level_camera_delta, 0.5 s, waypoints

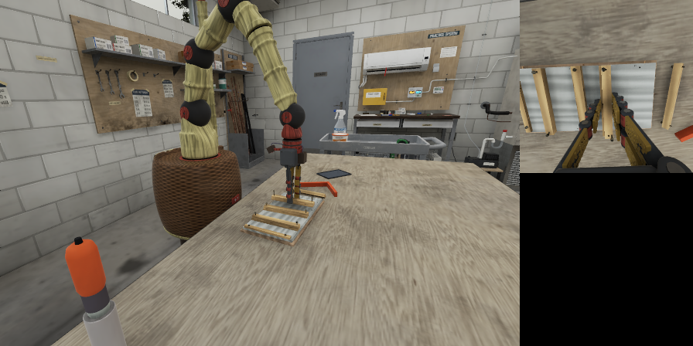R 102 329 770, 0 100 0, 49 0 87, 22. Base. Camera 1141, -1 29 96, 100 3 0

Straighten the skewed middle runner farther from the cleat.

R500503500500500500496
